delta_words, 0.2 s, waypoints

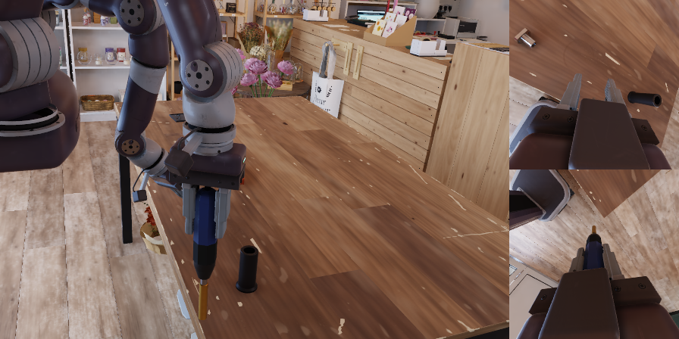R -44 355 597, 0 100 0, 99 0 -15, 33. L -105 542 1032, 61 75 27, 63 -25 -73, 46. Base. Camera 1426, 3 40 91, 100 -7 0

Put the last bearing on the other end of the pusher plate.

R up 1 away 1 tipaway 0 close 11 L left 1 down 9 away 28 tipnear 10 ccw 31 tipright 16 B500500500
